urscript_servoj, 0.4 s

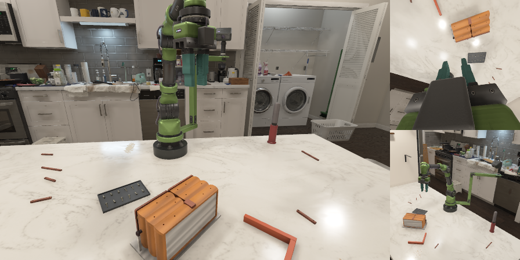R joints 35 13 2 66 -43 124 -67, 334 -220 378, 2 0 -100, -16 -99 -1, 31. Camera 634 -599 417, -59 74 -33, 78 62 0
servoj([0.6183, 0.2279, 0.0393, 1.1582, -0.7513, 2.1628, -1.1731])
rq_move(171)

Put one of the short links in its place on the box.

servoj([0.4597, 0.3728, 0.0820, 1.0473, -0.7276, 2.0973, -0.8567])
rq_move(180)
